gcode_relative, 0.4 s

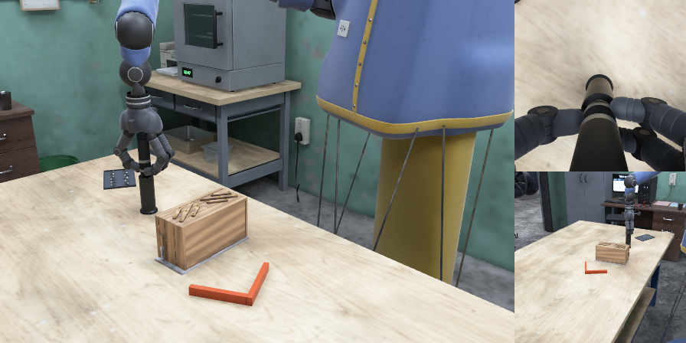R 704 -124 116, -2 -2 -100, -74 67 0, 19, tips 0 -25 159, 15 18 160, -15 15 160. Base. Camera 939 1100 593, -39 -85 -37, -91 41 0

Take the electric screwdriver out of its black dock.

G91 G1 X-0.5 Y0.0 Z36.9 A0.0 B0.0 C0.0 S4.0
